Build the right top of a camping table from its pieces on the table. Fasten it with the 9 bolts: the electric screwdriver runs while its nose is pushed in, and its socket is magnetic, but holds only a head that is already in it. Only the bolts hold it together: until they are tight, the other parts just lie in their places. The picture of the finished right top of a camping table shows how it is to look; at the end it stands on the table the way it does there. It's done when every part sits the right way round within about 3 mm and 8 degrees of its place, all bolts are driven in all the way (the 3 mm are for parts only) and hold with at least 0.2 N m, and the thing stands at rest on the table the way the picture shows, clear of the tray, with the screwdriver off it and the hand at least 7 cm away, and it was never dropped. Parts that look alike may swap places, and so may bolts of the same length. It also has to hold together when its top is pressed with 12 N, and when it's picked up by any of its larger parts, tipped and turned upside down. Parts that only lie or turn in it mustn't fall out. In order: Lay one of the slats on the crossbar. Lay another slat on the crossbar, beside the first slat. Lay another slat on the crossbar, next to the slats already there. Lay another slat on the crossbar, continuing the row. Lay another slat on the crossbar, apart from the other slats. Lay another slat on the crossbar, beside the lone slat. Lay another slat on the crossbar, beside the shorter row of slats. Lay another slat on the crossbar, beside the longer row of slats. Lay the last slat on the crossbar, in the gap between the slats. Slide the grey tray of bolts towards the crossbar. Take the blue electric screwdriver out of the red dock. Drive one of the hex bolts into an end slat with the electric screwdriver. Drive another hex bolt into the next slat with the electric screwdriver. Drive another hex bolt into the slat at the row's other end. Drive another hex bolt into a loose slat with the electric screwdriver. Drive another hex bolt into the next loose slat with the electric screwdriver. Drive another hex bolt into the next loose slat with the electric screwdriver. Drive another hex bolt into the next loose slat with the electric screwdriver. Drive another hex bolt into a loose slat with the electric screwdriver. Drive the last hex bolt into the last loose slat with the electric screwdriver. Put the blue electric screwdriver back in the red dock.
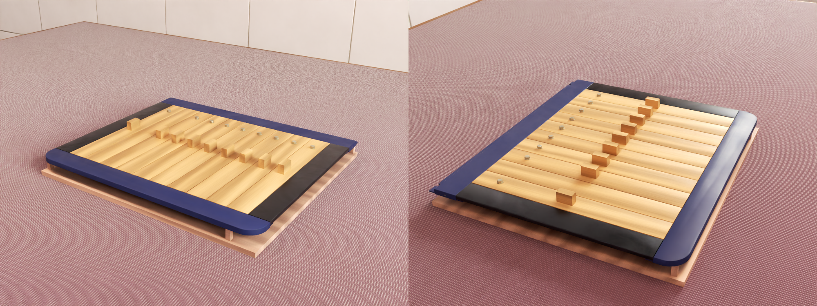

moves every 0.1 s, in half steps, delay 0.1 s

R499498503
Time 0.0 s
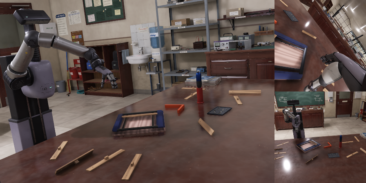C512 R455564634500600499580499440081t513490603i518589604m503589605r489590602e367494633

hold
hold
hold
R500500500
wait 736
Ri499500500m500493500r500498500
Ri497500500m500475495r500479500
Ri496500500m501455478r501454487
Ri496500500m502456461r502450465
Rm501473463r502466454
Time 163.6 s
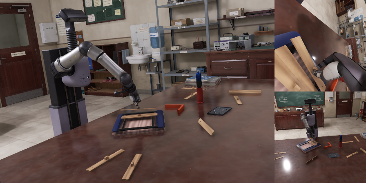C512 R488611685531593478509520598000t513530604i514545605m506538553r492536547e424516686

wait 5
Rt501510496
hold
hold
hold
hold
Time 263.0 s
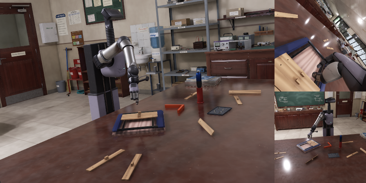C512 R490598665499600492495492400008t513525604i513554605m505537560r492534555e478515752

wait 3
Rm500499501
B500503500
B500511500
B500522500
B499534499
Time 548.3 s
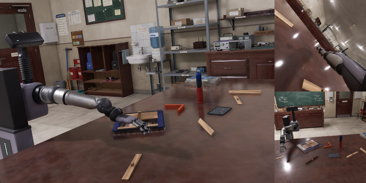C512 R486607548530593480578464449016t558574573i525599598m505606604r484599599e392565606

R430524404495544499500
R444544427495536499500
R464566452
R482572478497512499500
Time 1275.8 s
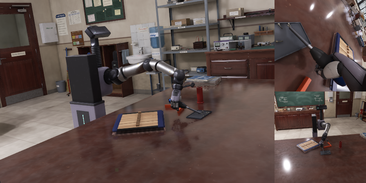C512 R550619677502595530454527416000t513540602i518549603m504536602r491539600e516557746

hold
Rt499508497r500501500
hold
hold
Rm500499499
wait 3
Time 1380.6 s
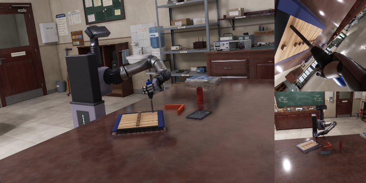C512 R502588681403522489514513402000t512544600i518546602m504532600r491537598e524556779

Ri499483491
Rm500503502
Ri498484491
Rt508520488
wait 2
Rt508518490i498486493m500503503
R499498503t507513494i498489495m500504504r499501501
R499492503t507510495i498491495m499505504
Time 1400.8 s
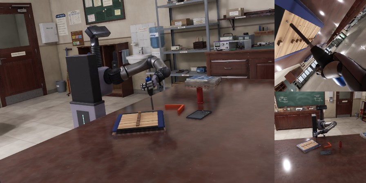C512 R502583681403522489514513402000t513541602i518548603m504535603r490543601e524556780

hold
Rm500499499
Rm500497498
hold
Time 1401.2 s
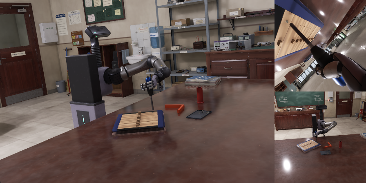C512 R502583681403522489514513402000t514541602i518548603m504535603r490543601e524556780

Rm500499499
Rm500498499
hold
Rm500499500
hold
hold
hold
hold
hold
hold
hold
hold
hold
hold
hold
hold
hold
hold
hold
Rt500507497
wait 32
Rm500499499
hold
hold
hold
Rm500500501
hold
hold
Rm500499500
Rm500499499
hold
hold
Rm500501501
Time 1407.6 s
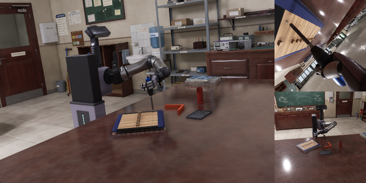C512 R502583681403522489514513402000t513542601i518548603m504535603r490543601e524556780

hold
hold
Rm500499500
Ri500493498m500499499
hold
hold
Rm500501501
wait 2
Rm500499500
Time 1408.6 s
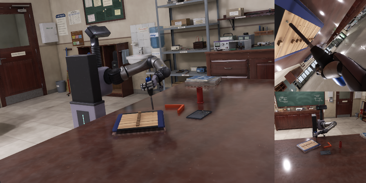C512 R502583681403522489514513402000t513542601i519548603m503535602r490543601e524556780

Rm500499499
hold
hold
Rm500501501
hold
hold
Rm500499500
Rm500499499
hold
hold
Rm500501501
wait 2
Rm501499499
hold
Rm500498499
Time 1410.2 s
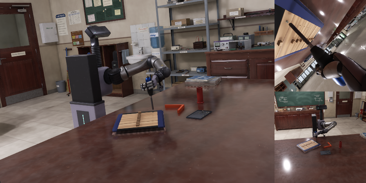C512 R502583681403522489514513402000t513542601i519548603m504536603r490543601e524556780

Rm500496498
Rm500497498
Rt501507498m500499500
Rm500499499
hold
Rt501508497m500501500
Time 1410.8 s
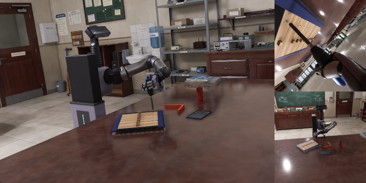C512 R502583681403522489514513402000t513541602i519548603m504534602r490543601e524556780

hold
hold
Rm500499500
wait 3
Rm500501500
hold
hold
Rt501507497i498493497m500499500
hold
hold
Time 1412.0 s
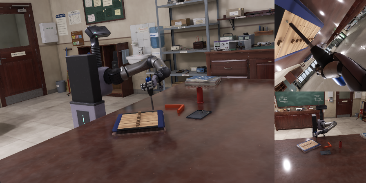C512 R502583681403522489514513402000t513541602i518548603m504535602r490543601e524556780

Ri500492497m500501501
R503496501499498498500i500492497
R515488494498492497500
R535478484499484494500m500499500
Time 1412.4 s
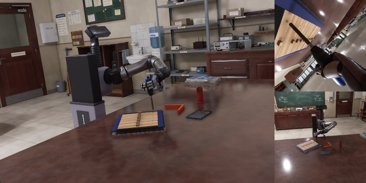C512 R502583681403522488516513402000t513541602i518548603m504535603r490543601e524556780

R563462473497472490500
R585450467494462490500
R599440463491454492500m500501500
R605438462491452496500
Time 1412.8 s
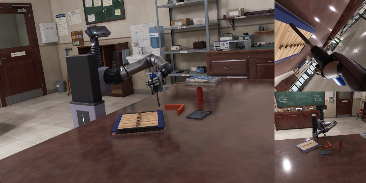C512 R512578676407526473530510405000t513541602i518548603m504535603r490543601e523554780

R608444456490450503500
R612460449491452512500
R609484441491456521500
R610510439496458525500m500499500
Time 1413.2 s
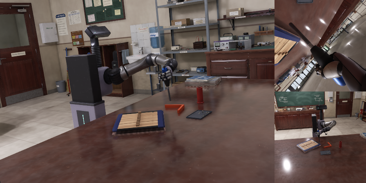C512 R530570668417521448554507416000t513541602i518548603m504535602r490543601e522552778

R610536443500458523500
R614550457505456516500
R618552476507452508500m500501500
R622546494507450500500m500501501
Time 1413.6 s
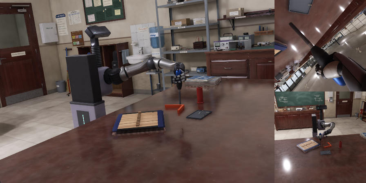C512 R549575659429512430571515431000t513541602i518548603m504535602r490543601e524557769

R624536511507450496500
R621532522507452492500
R604534523507458492500m500499499
R577540520505468493500
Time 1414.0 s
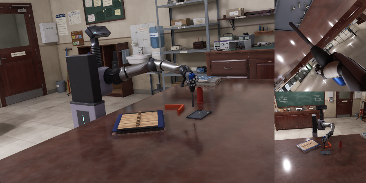C512 R569582660450515414587515453000t513541602i518548603m504536603r490543601e524560765

R544544512m500499500
R518542508m500501501
R505528504
hold
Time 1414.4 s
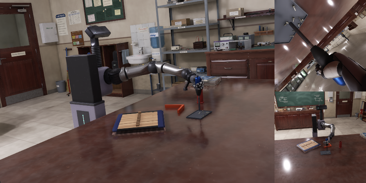C512 R577589662460517410592514462000t513541602i518548603m503535603r490543601e524564764

Rm500499500
hold
hold
hold
hold
Rt500507497
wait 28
Rm501499499
hold
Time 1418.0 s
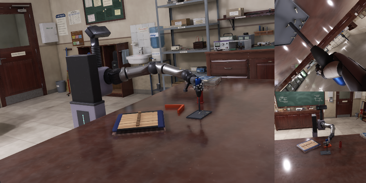C512 R577590662460518410592514462000t513541602i518548603m503535603r490543601e524565764

hold
Rm500497498
Rt500508497m500496497
Rm500496498
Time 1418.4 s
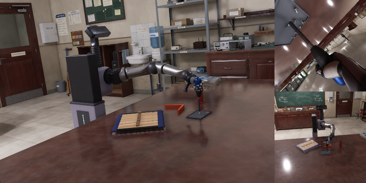C512 R577590662460518410592514462000t514541602i518548603m504535602r490543601e524565764

Rm500498499
Rm500500501
Rm500501501
Rm500499500
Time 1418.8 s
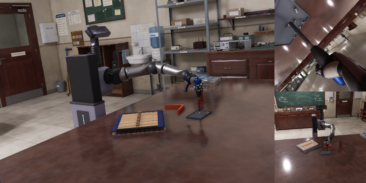C512 R577590662460518410592514462000t513541602i518548603m504535602r490543601e524565764

hold
hold
hold
hold
hold
hold
hold
Rm500500499
hold
hold
Rm500500501
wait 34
Rt500508497
R497496499
R501496490497498499500
R504498484495498499500
R503502482494498497500
R502506487
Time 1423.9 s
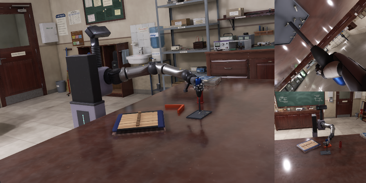C512 R577590660461517409592513463000t513541602i518548603m504535602r490543601e524566763

R499508494
R497508502499500498500
R493504508
R490500515
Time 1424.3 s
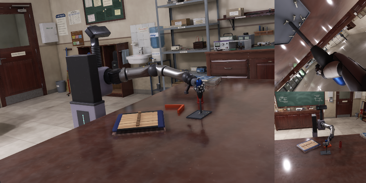C512 R578592659461515409592511463000t513541602i518548603m504535602r490543601e524569761

R489498518
R487498517
R487498514
R486498512
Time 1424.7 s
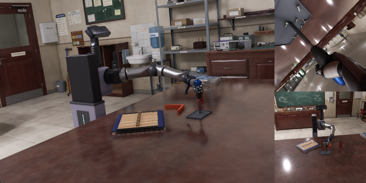C512 R576593661461515409592511463000t513541602i518548603m504535602r490543601e525569765

R489496509
R492494507
R495488503
R497482502
